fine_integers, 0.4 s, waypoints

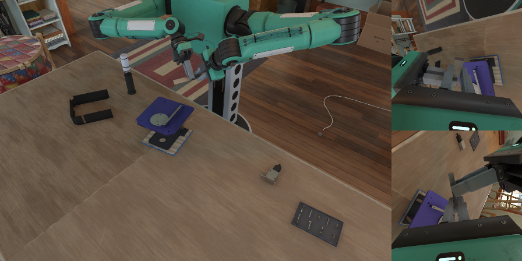R 422 218 270, 33 69 -64, 27 58 76, 8. L 399 242 273, -2 -67 -74, 32 69 -64, 17. Base. Camera 1096 850 883, -52 -48 -70, -66 75 -2
42241,21775,26969,5839,26261,12198,819,39858,24157,27318,4798,28028,-10910,1715,0,0,0

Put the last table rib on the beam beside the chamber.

42221,21737,26964,5825,26242,12193,0,39891,24145,27418,4794,28029,-10930,3115,0,0,0
